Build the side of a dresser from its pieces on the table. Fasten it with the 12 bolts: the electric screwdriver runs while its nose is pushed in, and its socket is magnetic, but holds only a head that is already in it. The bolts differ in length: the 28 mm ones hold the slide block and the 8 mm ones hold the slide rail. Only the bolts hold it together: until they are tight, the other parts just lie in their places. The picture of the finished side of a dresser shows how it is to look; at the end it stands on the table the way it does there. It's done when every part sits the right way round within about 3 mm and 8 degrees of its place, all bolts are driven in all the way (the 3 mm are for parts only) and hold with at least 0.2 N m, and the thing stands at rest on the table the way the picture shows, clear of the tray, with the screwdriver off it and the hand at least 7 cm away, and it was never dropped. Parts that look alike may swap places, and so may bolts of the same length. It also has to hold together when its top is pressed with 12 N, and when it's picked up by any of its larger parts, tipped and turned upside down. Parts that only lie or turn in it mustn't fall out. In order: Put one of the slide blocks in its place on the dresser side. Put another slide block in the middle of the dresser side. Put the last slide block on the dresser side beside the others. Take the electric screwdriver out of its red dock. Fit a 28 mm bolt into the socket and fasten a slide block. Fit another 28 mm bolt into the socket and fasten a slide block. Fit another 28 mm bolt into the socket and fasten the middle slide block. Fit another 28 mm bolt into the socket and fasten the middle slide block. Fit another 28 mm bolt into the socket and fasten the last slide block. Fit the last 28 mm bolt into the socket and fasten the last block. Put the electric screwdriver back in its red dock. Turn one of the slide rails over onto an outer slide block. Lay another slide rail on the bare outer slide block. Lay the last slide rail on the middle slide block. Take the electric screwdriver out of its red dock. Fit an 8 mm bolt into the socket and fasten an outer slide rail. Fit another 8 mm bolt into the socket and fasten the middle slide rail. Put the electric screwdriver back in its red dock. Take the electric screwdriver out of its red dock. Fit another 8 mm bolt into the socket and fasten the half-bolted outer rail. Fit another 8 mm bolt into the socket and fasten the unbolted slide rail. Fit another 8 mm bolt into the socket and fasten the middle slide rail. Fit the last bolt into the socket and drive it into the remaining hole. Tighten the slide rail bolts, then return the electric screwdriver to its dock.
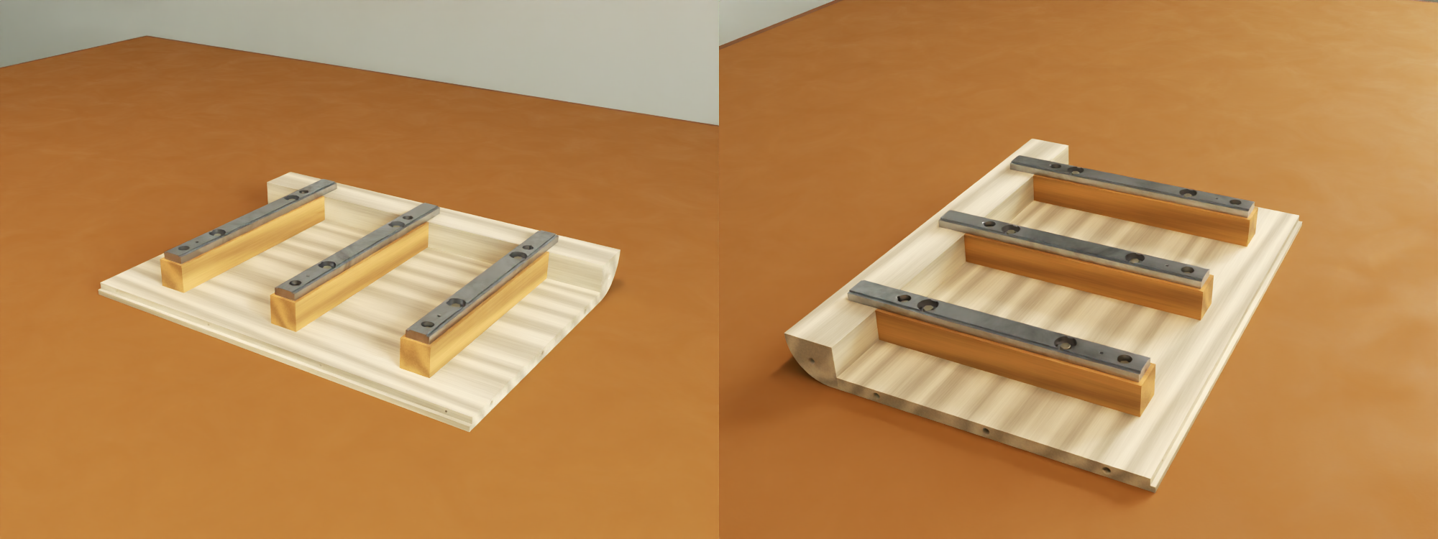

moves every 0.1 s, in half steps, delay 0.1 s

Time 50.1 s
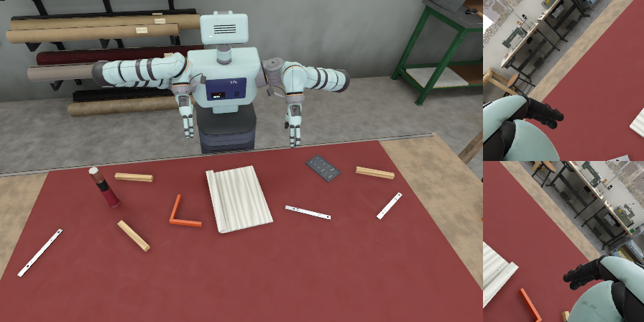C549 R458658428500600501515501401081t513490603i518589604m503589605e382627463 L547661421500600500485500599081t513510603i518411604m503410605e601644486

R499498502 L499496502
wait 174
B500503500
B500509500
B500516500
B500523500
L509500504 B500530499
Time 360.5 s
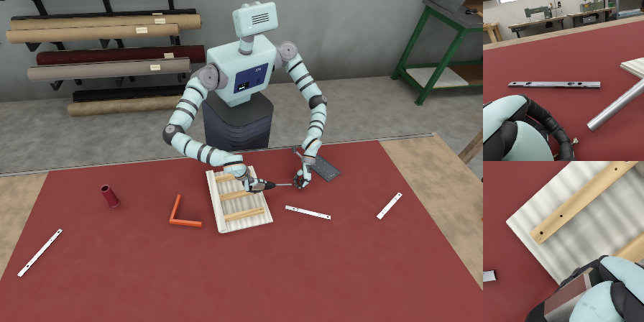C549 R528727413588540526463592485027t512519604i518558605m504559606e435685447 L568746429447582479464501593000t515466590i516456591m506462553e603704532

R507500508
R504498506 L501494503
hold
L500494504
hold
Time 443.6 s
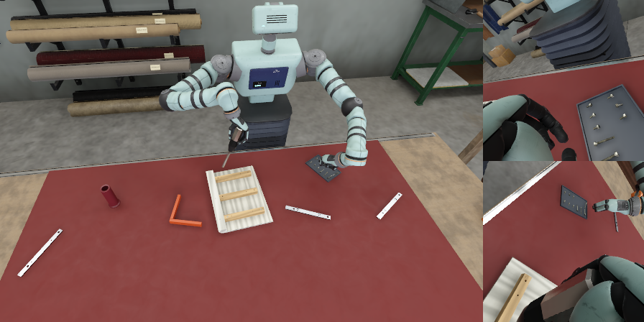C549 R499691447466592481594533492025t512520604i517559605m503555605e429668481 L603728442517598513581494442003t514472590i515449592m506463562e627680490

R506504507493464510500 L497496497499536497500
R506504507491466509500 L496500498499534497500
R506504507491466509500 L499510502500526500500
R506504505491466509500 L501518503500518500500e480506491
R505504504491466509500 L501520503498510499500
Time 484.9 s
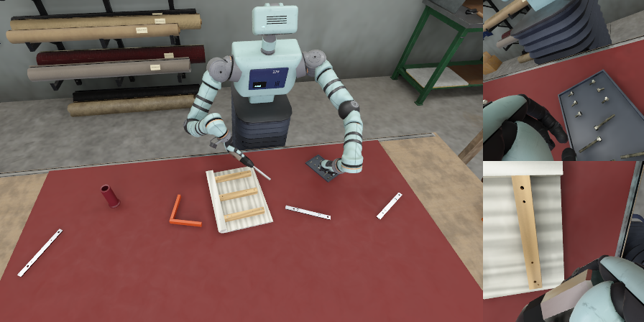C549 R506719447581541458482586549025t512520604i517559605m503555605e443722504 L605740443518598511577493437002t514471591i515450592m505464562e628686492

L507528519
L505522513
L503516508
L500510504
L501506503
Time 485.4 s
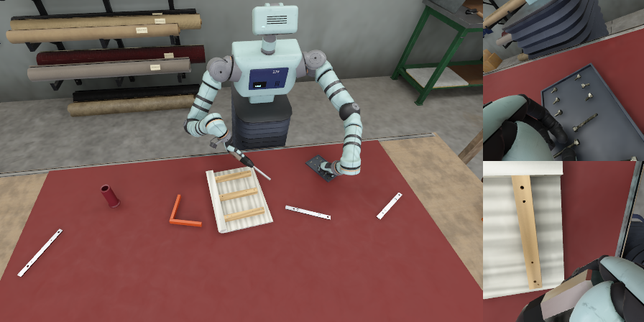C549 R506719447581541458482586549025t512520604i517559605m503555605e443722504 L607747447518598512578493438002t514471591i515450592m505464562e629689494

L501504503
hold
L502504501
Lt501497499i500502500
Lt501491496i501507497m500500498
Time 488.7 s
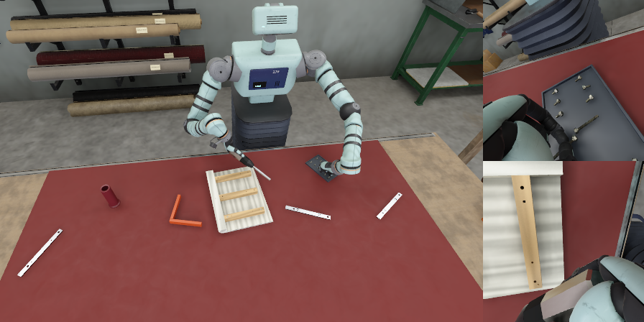C549 R506719447581541458482586548025t512520604i517559605m503555605e443722504 L607745447518598512578493438000t515465589i516455590m505462553e630689494

L500488504
Li503515489
hold
hold
hold
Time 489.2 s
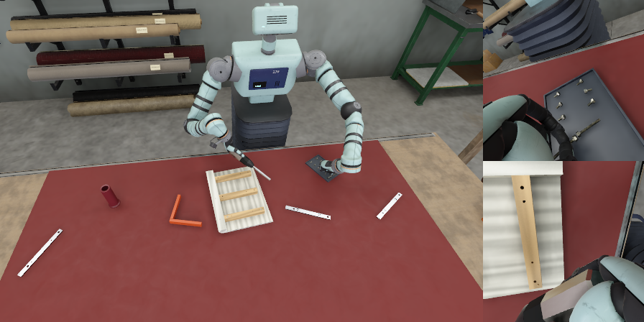C549 R506719447581541458482586549025t512520604i517559605m503555605e443722504 L607744447518598512578493438000t515465589i516455590m505462553e631688494

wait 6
Lt502486491
hold
hold
Rt501522493
hold
hold
Rt502521494 L499496502500498500500t502487492i503513490
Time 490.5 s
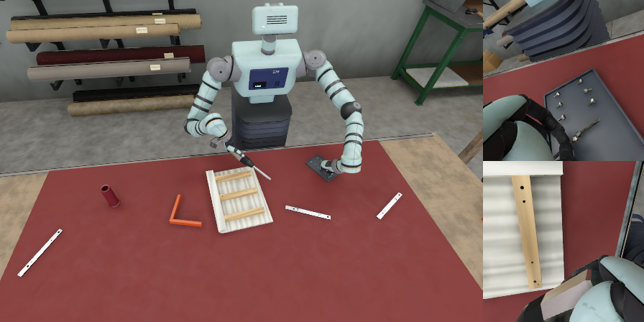C549 R506719447581541458482586549025t511520604i517559605m503555605e443722504 L607744447518598512578493438000t515466589i516455590m505462553e631688494

Rm501496499 L494498499500494500500t502488493i503512491
Rt503520494i500481494 L487498494500488500500t502490494i503511492
L479496488499478502500i503510492
L470496484499470502500t501491495
L466498483500466500500i502510493
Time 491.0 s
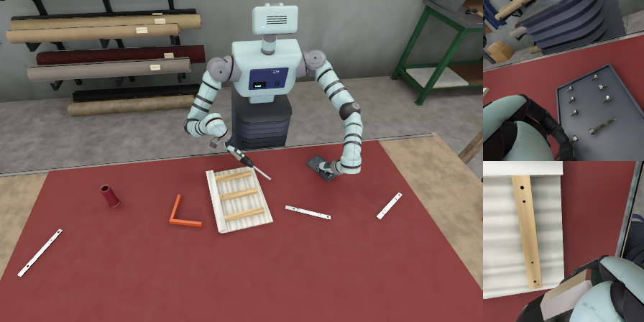C549 R506719447581541458482586549025t511520604i519559605m503556606e443722504 L603744445516598514585494448000t515466589i516455590m505462553e629688493

Rt503519494 L464498482499464502500i502509493
L464498482499464502500t501492496
L466498483499462502500
L465498484499462502500
L463496485499464502500
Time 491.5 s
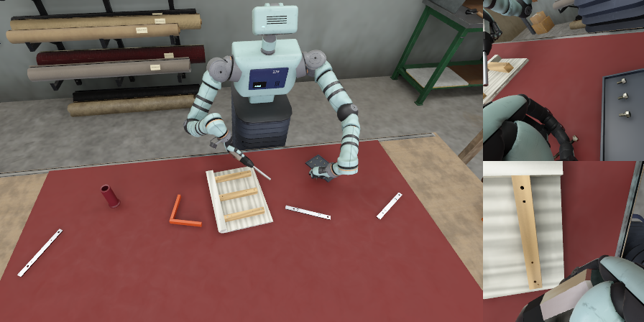C549 R506719447581541458482586549025t512520604i519559605m503556606e443722504 L593744439509598519598494481000t515466589i516455590m505462553e627690493

Rt503519494 L464496484499464502500
L464496484498462504500
L464496482498462504500
Rt504519495 L466496483499462502500
L464496484499462502500
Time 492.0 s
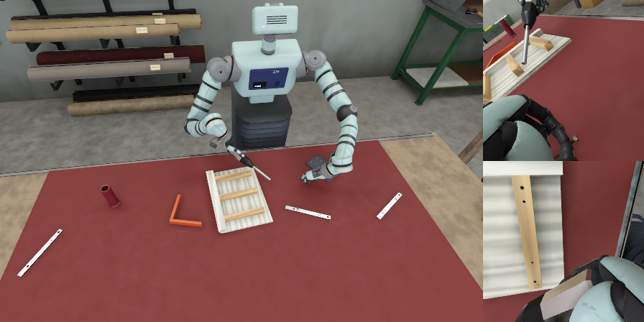C549 R506719447581541458482586549025t512520604i519559605m503556606e443722504 L582744434500598521599496516000t515466589i516455590m505462553e627692494

L462498483497464501500
L463498481497464501500
Rt502520494 L464496482498462504500e496500498
L464496482497462503500
L466496483497462501500
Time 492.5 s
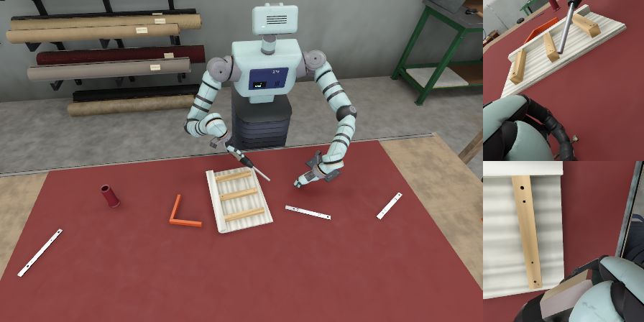C549 R506719447581541458482586549025t514520604i519559605m503555606e443722504 L571744428492598519587497550000t515466589i516455590m505462553e627693494

L467494485497464501500
L467492485497464501500
L466494483497462501500
L466496483499464502500t501493496
L470496484500468504500
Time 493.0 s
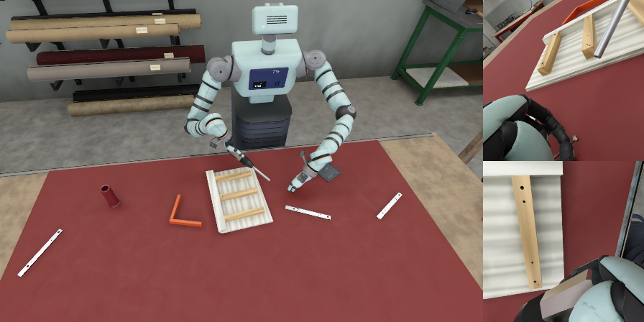C549 R506719447581541458482586549025t514520604i519559605m503555606e443722504 L561744422485598514564499577000t515466589i517455590m505462553e626692493

L473498488503472508500
Rt501520494 L485502495507482514500
R504496502 L494502499510490522500
R509498500 L500504500513496525500
R516502494 L504504502513498525500
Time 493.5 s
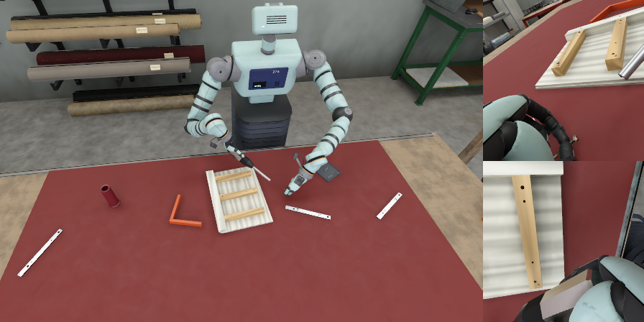C549 R506719447581541458482586549025t513520604i519559605m503555606e443722504 L556745419470594517549500587000t515466589i517455590m505462553e622693492

R525508489 L504504502513500525500
R533512486 L502504501513500525500t501493497
R534512487 L501502503509500519500
R534510487501500498500 L501500503506500511500
R526506490 L500498504
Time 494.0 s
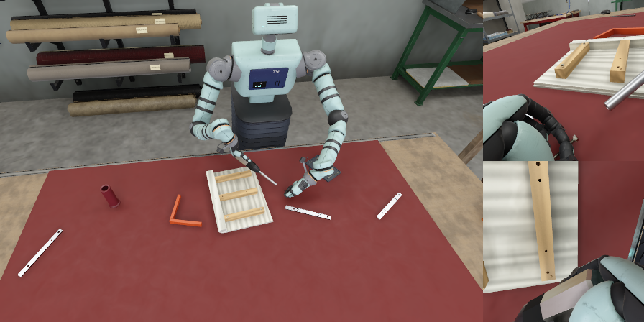C549 R514723443581541458482585549025t513520604i519559605m503555606e450724501 L556746419451583527549500587000t516466589i517455590m505462553e618699494

R516502494
hold
hold
Rt503519494
hold
hold
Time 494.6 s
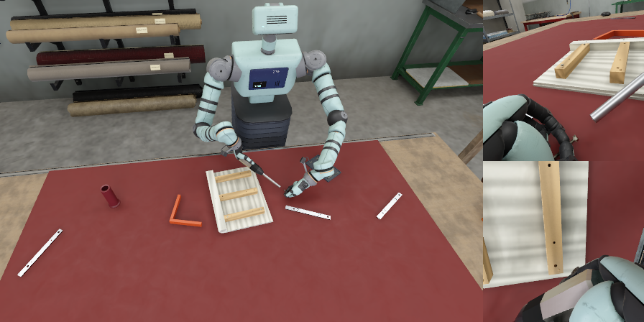C549 R517724442581541458482585549025t513520604i519559605m503555606e454725500 L555746419451582528549500587000t516466589i517455590m505462553e618699494

hold
hold
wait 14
Li502509492
hold
hold
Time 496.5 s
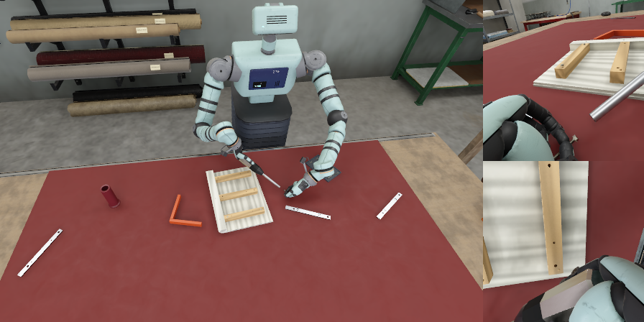C549 R517724441581541458482585549025t513520604i519559605m503555606e454725500 L555746419451582528549500587000t515466589i516455590m505462553e618699494

hold
R501496503
R504498502
R508502501
R511504500e523510502
R513504499
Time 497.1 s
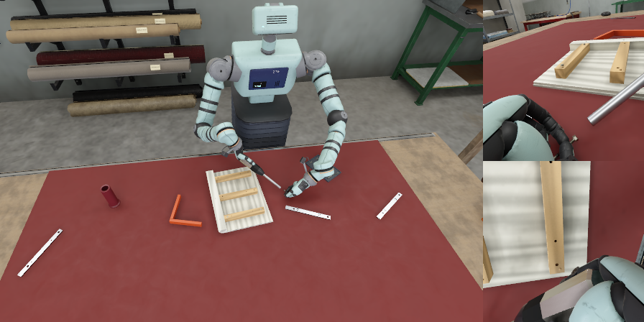C549 R518725441581541458482585549025t513520604i519559605m503555606e455725500 L555746419451582528549500587000t515466589i516455590m505462553e618699494

R515504500
R511502500
R506500501 L501494503
R504498502
hold
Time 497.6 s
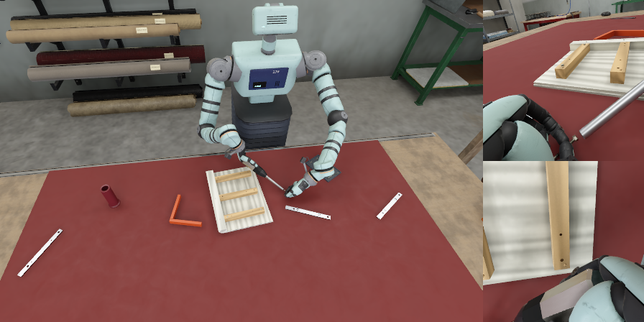C549 R521727441581541458482585549025t513520604i519559605m503555606e460727501 L556746419451582528549500587000t515466589i516455590m505462553e618699494

hold
hold
Rm501496498
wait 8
Lt501494498
hold
R500496500
hold
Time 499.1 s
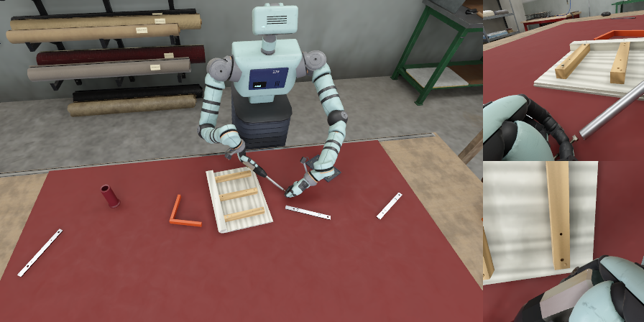C549 R521727440581541458482585549025t514520604i519559605m504555605e460727501 L556746419451582528549500587000t515466589i516455590m505462553e618699494

R504498500
R506498501
R506498501
R506498501
R506498501m500496499
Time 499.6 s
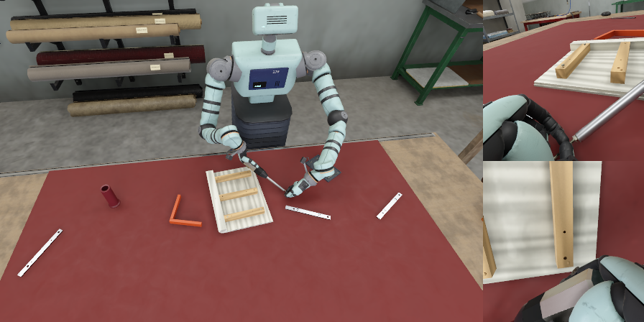C549 R522728440581541458482585549025t514520604i519559605m504555605e461727500 L556746419451582528549500587000t515466589i516455590m505462553e618699494

R504498500
R504498500t502519495
R506500501
R506500501
R507498499
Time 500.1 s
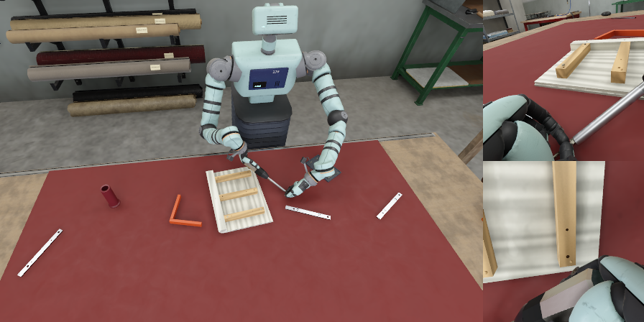C549 R523729439581541458482585549025t514520604i519559605m504555605e462727500 L556746419451582528549500587000t515466590i516455590m505462553e618699494

R507498499
R507498499 L498498504t501490494i501507498
R504496500
R504498500 L500496504t501490494i501507497
Li501508496
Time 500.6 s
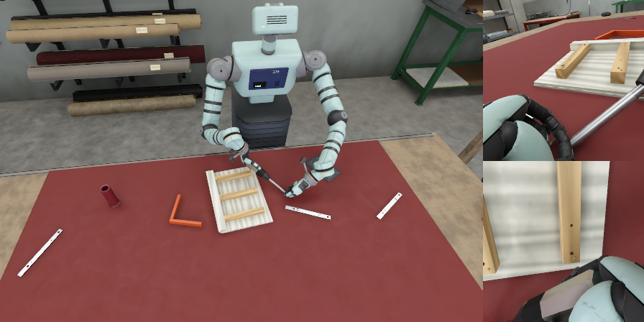C549 R524729439581541458482585549025t514520604i519559605m504555606e464727500 L556746419451582528549500587000t515464589i517457590m505462552e618699494

R504496500498500499500 Lt502490494i501508495
R499496502500500500500 L501496503
Rt501519494
hold
hold
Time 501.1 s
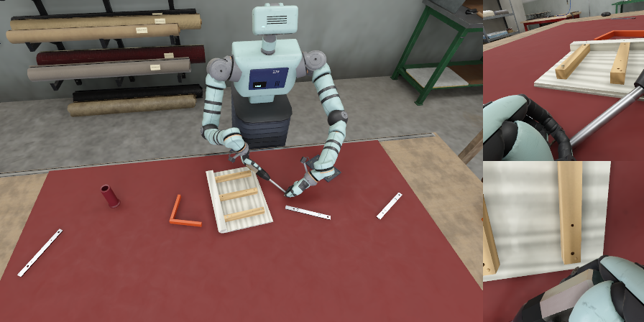C549 R525730438581541458482585549025t514520604i519559605m504555606e464727500 L556746419451582528549500587000t514464589i516457590m505462552e618699494

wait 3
Lt501494496i501505497m500500502
Lt501502500i500498501m500501505
Lt500507501i499493502m500503507
Lt500507501i499492502m500501507
Li499493502
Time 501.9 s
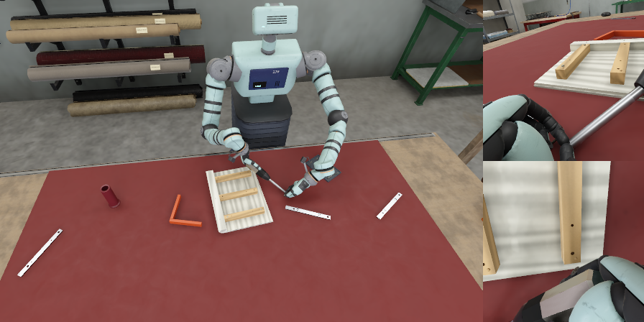C549 R525730438581541458482585549025t514520604i519559605m504555606e464727500 L556746419451582528549500587000t515468590i516454590m505464558e618699494

Li499495502m500499503
Li499496501
Li499500500
Li500501499
hold
Li500501500
R497494503
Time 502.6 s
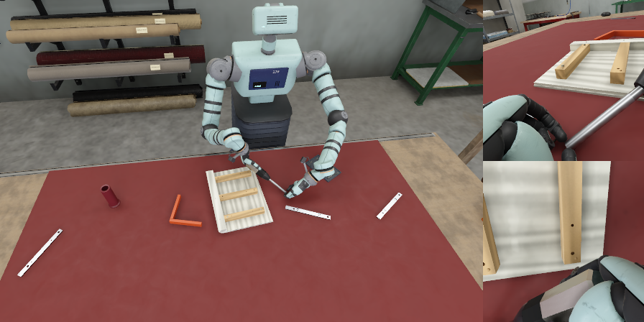C549 R525730438581541458482585549025t514520604i519559605m504555606e464727500 L556746419451582528549500587004t514472590i515448591m505463562e618699494

R493492506
R489490510
R483486512
R479486512
R479486512
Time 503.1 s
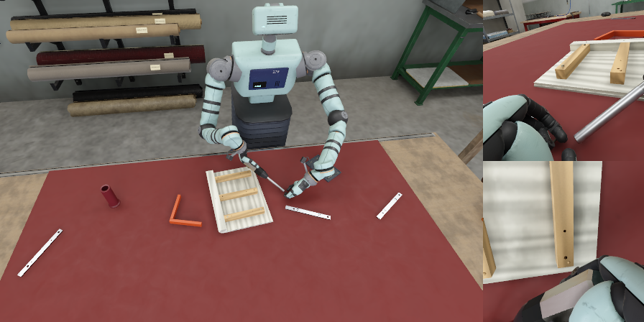C549 R522728440581541458482585549025t514520604i519559605m504555606e461727500 L556746419451582528549500587003t514472590i515449592m505463562e618699494

R483486512
R489488510
R492492507
R496494505
R498494504
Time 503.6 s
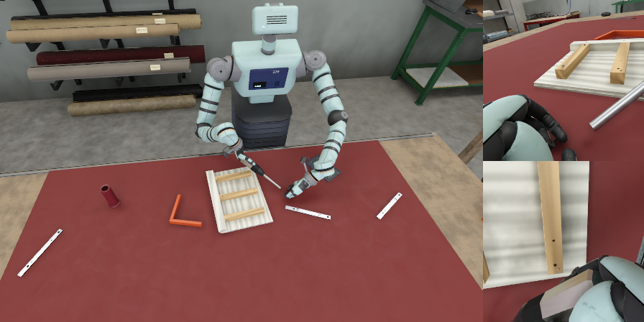C549 R518726442581541458482585549025t514520604i519559605m504555606e456726501 L556746419451582528549500587003t514472590i515449592m505463562e618699494

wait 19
R498494504 Lt500499500i500501500
R493492506
R486488511
R477482516
R465474519500498500500e470490504 L501490503
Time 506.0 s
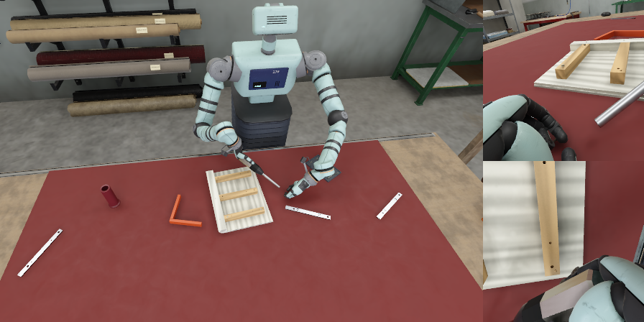C549 R516725443581541458482585549025t514520604i519559605m504555606e454726502 L556746419451582528549500587002t514471590i515449592m505463562e618699494

R456468520499496497500 L501482503498500499500
R459468519499496497500t502519495 L504476502496500494500
R469476515 L508470501493500486500
R482484510500498500500 L513466499489500480500
R493490506 L520468500486500474500
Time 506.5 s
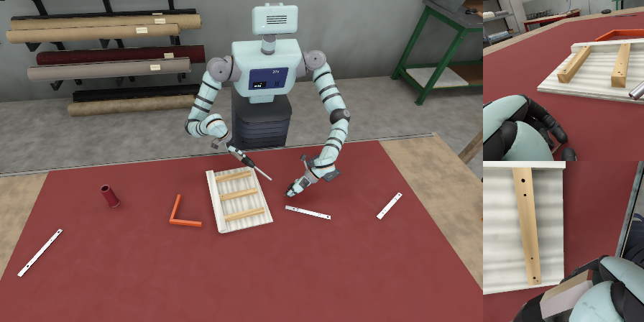C549 R507719448582540460482586549025t513520604i519559605m504555606e443722504 L557742419455586525549500587002t514471590i515450592m505463562e621696493

L522468501485500471500
L520468500485500471500
L515472500487500476500
L510480502490500482500
L508486501494500489500
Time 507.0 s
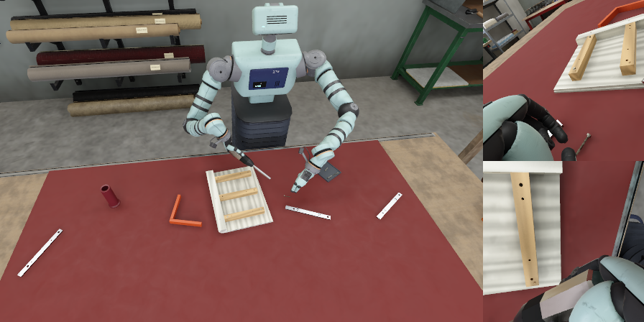C549 R506718448583540460482585549025t513520604i519559605m504555606e442721504 L562735418478597512548500588002t514471590i515450592m505463562e627687492

hold
hold
hold
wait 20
Ri498481493
hold
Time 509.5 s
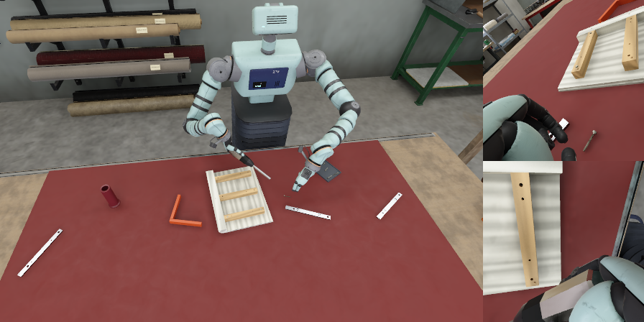C549 R506718448583540460482585549025t513520604i519559605m504555606e442721504 L563734418483598510548500588002t514471590i515450592m505463562e628686492

hold
hold
Ri499481494
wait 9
Rt501519495
hold
hold
hold
hold
hold
R501492503500502500500 L501496503500498500500
R501488503500508500500 L501496503500494500500
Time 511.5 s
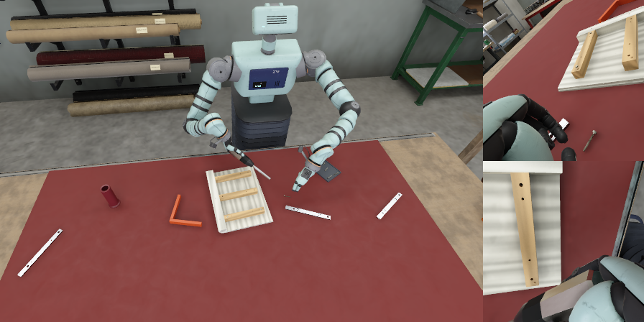C549 R506718448583540460482585549025t514520604i518559605m504555606e442721504 L563734418483598510548500588002t514471590i515450592m505463562e628686492

R504482502499516502500 L502498501497486501500
R504474502498526504500 L503498499497476501500
R504468500498532504500 L503500499497470501500
R507470499498534504500t500519495 L503500499497468501500
R507476499498536504500e506490483 L503500499497470501500
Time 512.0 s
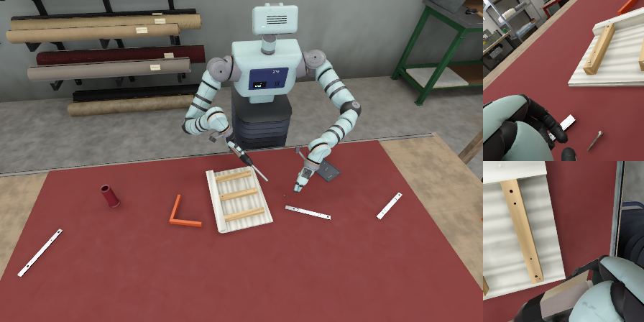C549 R506714447573542446489585551025t514520604i518559605m504555606e440719501 L563734417481598505533501594002t514471590i515450592m505463562e629686492

R508482501498536504500 L500498500497476501500
R508488501500536504500t501519494 L500496500498484499500
R508490501500536504500
R509492500501536503500 L501496503500498500500
R509490500501534503500e512484474
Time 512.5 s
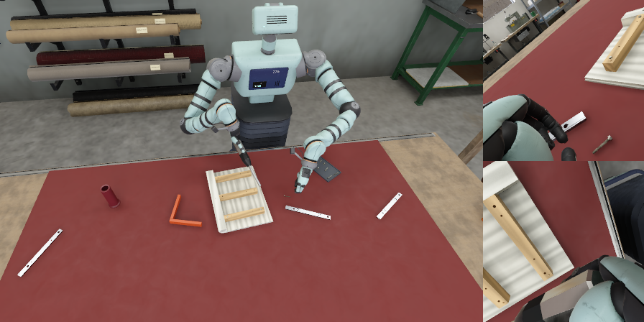C549 R507711446548544424504585552025t512520604i518559605m504555606e440715496 L564734415480598500514503599002t514471590i515450592m505463562e628686492

R507490499500534504500
R507492499500536504500t502519495
R506492501500536504500
R506494501502536505500
R509494500503536503500e516466464
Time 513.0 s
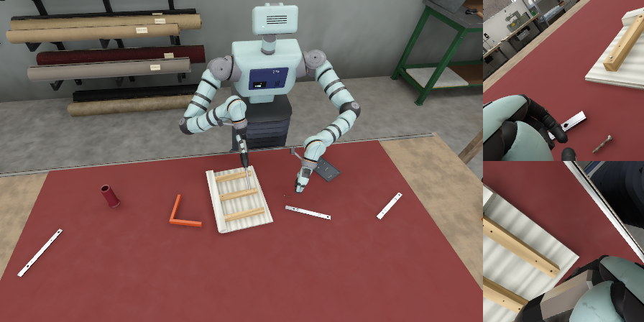C549 R508710445518546413518586549025t512520604i518559605m504555606e442707488 L564734416480598500514503599002t514471590i515450592m505463562e628687492

R510492498503536503500
R508490497503536503500
R506490496503536503500
R508492497503536503500
R508492497503536503500
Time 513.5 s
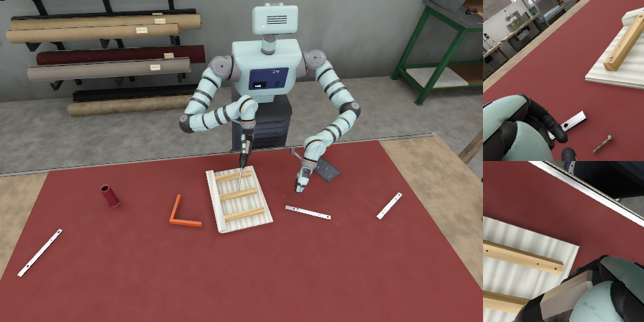C549 R509709443485548414531585542025t512520604i518559605m504555606e446695478 L564734415480598500514503599002t514471590i515450592m505463562e628687492

R508492497504536502500e521442468
R508492497504536502500t503519494
R508492497504536502500
R506492496503536503500
R506492496503534503500
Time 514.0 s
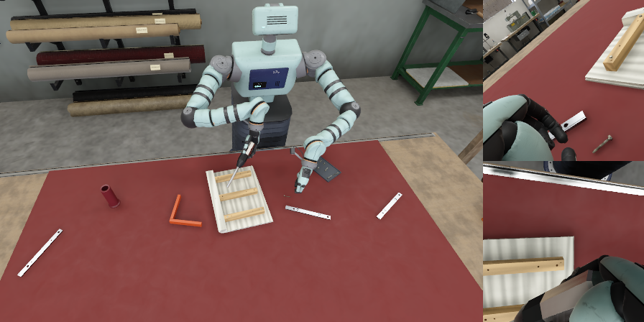C549 R510709442455550426541585532025t513520604i518559605m504555606e452679469 L564734415480598500514503599002t514471590i515450592m505463562e629687492

R508494497504534502500
R508494497504536500500t501519495
R507494494504536502500
R507494494504536502500e530480492
R506494496504536500500
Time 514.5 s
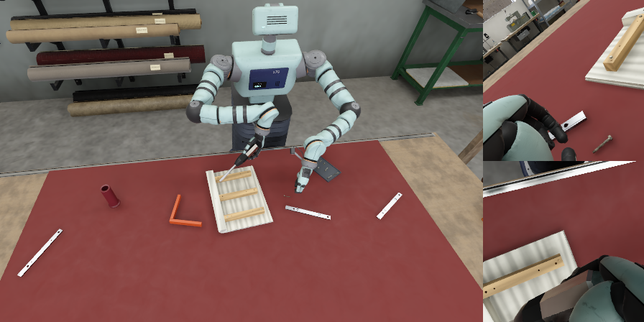C549 R511708440432551447548585520025t513520604i518559605m504555606e459669465 L564734416480598500514503599002t514471590i515450592m505463562e629687492

R504492495504536500500
R505494494504536502500
R505494494504536502500
R505494494503534499500
R505494494503534499500
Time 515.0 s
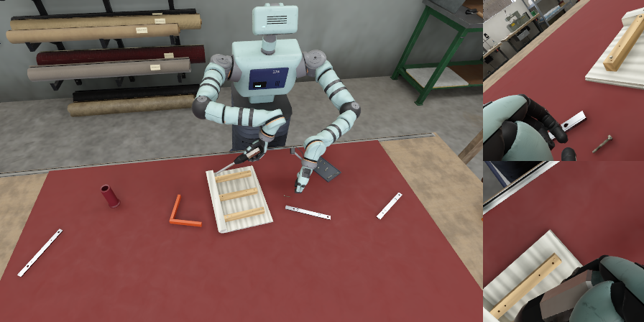C549 R512708439418551476552585506025t513520604i518559605m504555606e466662464 L564734416480598500514503599002t514471590i515450592m505463562e629687492

R502494495504536500500t503519494
R501494494504536500500e521498498
R501494494503536499500
R501496494503536499500
R501496492503534499500t502519495
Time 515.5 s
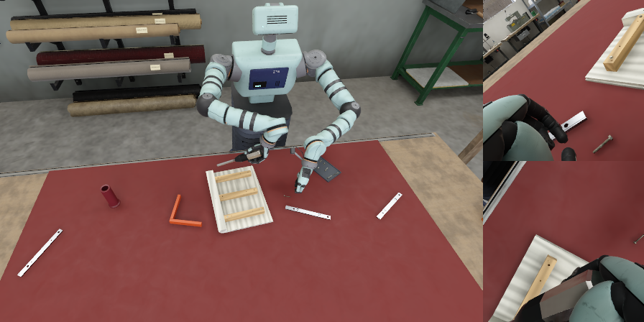C549 R513708438415552508552585491025t513520604i518559605m504555606e471659463 L564734415480598500514503599002t514471590i515450592m505463562e629686493

R503496493503534499500
R501496494504536500500
R501496494503536497500
R501496494503536497500
R501496494503536497500
